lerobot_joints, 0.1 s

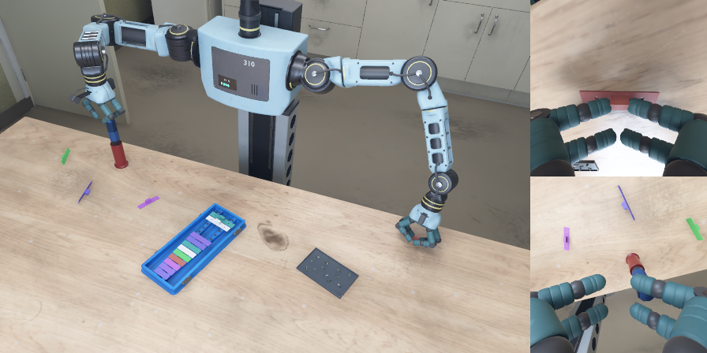R joints 82 87 -69 126 -83 100 -39, 362 -340 231, 0 1 -100, -20 -98 -1, 23, tips 19 -20 109, 19 19 109, -19 20 109, -19 -19 109. L joints 34 111 -96 86 -19 31 0, 221 634 1, 32 -9 -94, 27 96 0, 13, tips 19 15 108, 19 -14 107, -19 -10 105, -19 10 105. Torso joints 660. Base. Camera 1151 543 987, -68 -29 -67, -42 91 3
{"right_j1.pos": 81.8, "right_j2.pos": 87.1, "right_j3.pos": -69.0, "right_j4.pos": 125.9, "right_j5.pos": -82.9, "right_j6.pos": 100.3, "right_j7.pos": -39.2, "right_grip.pos": 21, "right_thumb_x.pos": 18.6, "right_thumb_y.pos": -20.1, "right_thumb_z.pos": 108.8, "right_index_x.pos": 18.6, "right_index_y.pos": 19.4, "right_index_z.pos": 108.6, "right_middle_x.pos": -18.6, "right_middle_y.pos": 20.0, "right_middle_z.pos": 109.0, "right_ring_x.pos": -18.6, "right_ring_y.pos": -19.5, "right_ring_z.pos": 108.7, "left_j1.pos": 33.6, "left_j2.pos": 110.6, "left_j3.pos": -95.8, "left_j4.pos": 86.1, "left_j5.pos": -19.0, "left_j6.pos": 30.8, "left_j7.pos": 0.3, "left_grip.pos": 12, "left_thumb_x.pos": 18.5, "left_thumb_y.pos": 15.3, "left_thumb_z.pos": 107.8, "left_index_x.pos": 18.6, "left_index_y.pos": -13.9, "left_index_z.pos": 107.3, "left_middle_x.pos": -18.6, "left_middle_y.pos": -9.8, "left_middle_z.pos": 105.1, "left_ring_x.pos": -18.6, "left_ring_y.pos": 9.6, "left_ring_z.pos": 105.3, "t1.pos": 660.3, "forward.pos": 0.0, "left.pos": 0.0, "turn_left.pos": 0.0}

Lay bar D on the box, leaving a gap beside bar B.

{"right_j1.pos": 81.8, "right_j2.pos": 87.1, "right_j3.pos": -69.0, "right_j4.pos": 125.9, "right_j5.pos": -82.9, "right_j6.pos": 100.2, "right_j7.pos": -39.3, "right_grip.pos": 21, "right_thumb_x.pos": 18.6, "right_thumb_y.pos": -20.1, "right_thumb_z.pos": 108.6, "right_index_x.pos": 18.6, "right_index_y.pos": 19.0, "right_index_z.pos": 108.3, "right_middle_x.pos": -18.6, "right_middle_y.pos": 19.4, "right_middle_z.pos": 108.3, "right_ring_x.pos": -18.6, "right_ring_y.pos": -19.1, "right_ring_z.pos": 108.6, "left_j1.pos": 32.0, "left_j2.pos": 114.4, "left_j3.pos": -92.5, "left_j4.pos": 89.2, "left_j5.pos": -20.9, "left_j6.pos": 32.4, "left_j7.pos": 2.2, "left_grip.pos": 0, "left_thumb_x.pos": 18.5, "left_thumb_y.pos": 11.8, "left_thumb_z.pos": 106.3, "left_index_x.pos": 18.6, "left_index_y.pos": -9.0, "left_index_z.pos": 104.9, "left_middle_x.pos": -18.6, "left_middle_y.pos": -9.7, "left_middle_z.pos": 105.2, "left_ring_x.pos": -18.6, "left_ring_y.pos": 9.5, "left_ring_z.pos": 105.4, "t1.pos": 660.3, "forward.pos": 0.0, "left.pos": 0.1, "turn_left.pos": 0.0}
